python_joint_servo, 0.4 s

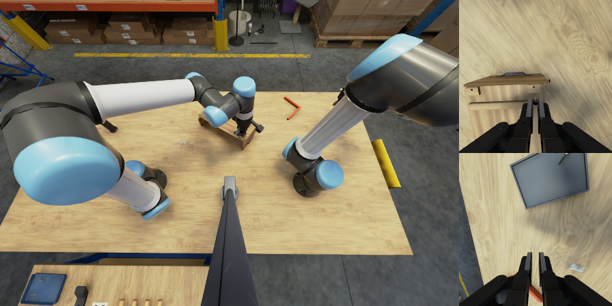R joints -49 9 119 124 75 31, 513 -637 106, 16 22 -96, -97 -14 -19, 9. L joints 49 8 109 117 86 104, 280 -66 172, -5 -7 -100, -82 58 0, 6. Camera -103 0 839, 38 0 -93, 1 -100 0
right.servo_j([-0.852, 0.155, 2.073, 2.165, 1.302, 0.545])
right.gripper.move(0.009)
left.servo_j([0.857, 0.136, 1.896, 2.045, 1.496, 1.812])
left.gripper.move(0.006)

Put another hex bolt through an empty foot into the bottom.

right.servo_j([-0.896, 0.262, 1.970, 2.199, 1.443, 0.913])
right.gripper.move(0.010)
left.servo_j([0.858, 0.142, 1.908, 2.066, 1.499, 1.814])
left.gripper.move(0.000)
